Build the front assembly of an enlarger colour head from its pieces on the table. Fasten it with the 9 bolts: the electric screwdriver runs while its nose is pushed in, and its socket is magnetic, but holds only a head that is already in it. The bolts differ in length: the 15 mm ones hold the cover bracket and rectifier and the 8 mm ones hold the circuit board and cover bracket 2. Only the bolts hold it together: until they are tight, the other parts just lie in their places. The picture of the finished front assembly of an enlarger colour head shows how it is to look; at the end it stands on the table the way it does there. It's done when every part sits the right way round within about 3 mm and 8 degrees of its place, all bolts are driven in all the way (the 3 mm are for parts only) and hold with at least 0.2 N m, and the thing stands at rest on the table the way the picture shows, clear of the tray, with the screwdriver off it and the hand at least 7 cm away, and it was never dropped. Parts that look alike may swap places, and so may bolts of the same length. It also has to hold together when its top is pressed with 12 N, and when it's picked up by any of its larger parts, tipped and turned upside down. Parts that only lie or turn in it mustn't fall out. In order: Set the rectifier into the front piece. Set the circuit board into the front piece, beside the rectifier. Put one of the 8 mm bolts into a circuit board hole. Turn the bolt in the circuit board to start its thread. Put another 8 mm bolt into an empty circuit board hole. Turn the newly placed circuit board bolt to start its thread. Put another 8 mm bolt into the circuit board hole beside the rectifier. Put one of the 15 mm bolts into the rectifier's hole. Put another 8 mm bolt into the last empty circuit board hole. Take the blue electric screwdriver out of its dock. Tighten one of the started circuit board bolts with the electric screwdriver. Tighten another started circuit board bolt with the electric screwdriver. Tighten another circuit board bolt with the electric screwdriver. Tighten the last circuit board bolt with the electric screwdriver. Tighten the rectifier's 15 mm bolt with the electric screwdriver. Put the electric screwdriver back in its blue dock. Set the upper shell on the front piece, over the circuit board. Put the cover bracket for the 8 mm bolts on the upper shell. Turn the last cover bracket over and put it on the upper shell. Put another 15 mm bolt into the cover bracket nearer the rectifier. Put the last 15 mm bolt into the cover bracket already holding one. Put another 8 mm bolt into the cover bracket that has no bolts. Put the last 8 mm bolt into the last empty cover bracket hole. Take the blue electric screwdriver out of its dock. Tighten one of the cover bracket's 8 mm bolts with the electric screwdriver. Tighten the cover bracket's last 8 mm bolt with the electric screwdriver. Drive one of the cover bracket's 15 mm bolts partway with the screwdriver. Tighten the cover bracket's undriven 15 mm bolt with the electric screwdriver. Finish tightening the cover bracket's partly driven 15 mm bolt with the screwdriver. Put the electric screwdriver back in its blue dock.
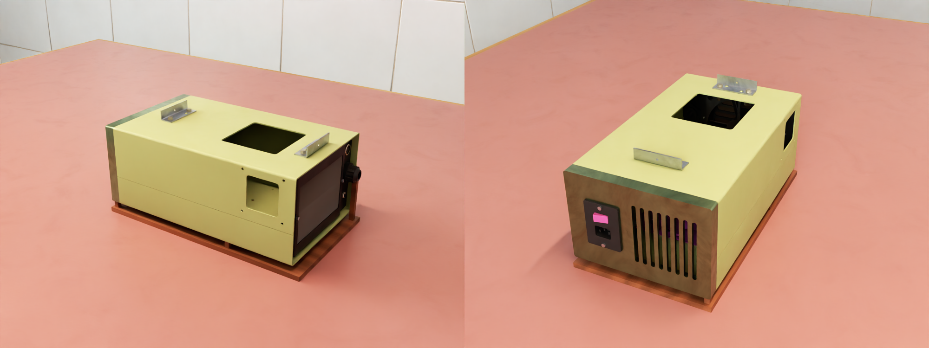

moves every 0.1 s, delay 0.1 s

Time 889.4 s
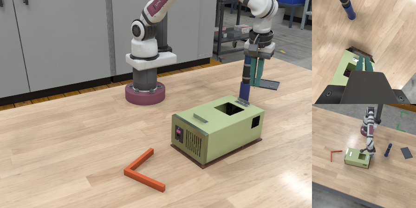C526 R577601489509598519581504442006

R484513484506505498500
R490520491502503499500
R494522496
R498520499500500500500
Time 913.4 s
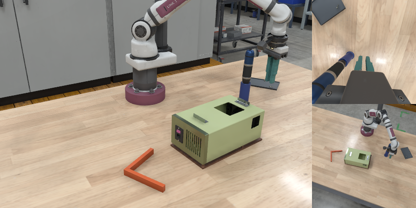C526 R610617540500600507548506412010

R525515547498507501500
R524515548498508501500
R523515549499508501500
R521515550499508501500
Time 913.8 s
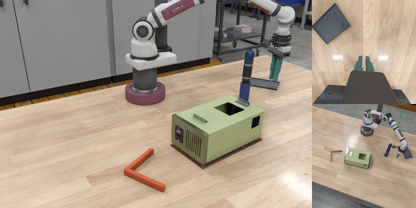C526 R620623559497600504538504408010

R519516551498507500500
R518516549498507499500
R516516546498508498500
R513518540499507498500
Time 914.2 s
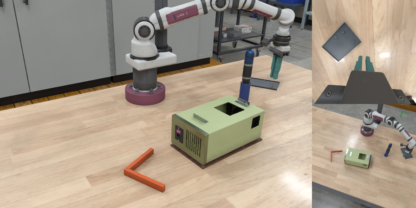C526 R627629579496600500528501404010

R509522528500504498500
R505525516500502498500
R503522507
R502515502
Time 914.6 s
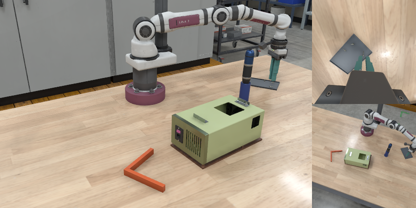C526 R630637589498600499523499403010

R501507500
hold
hold
R501500500
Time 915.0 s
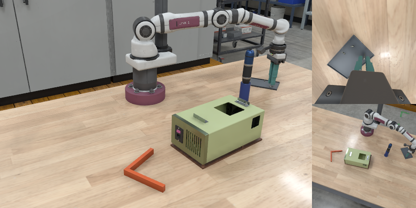C526 R630640589499600499523499403010

hold
hold
hold
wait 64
R500502500
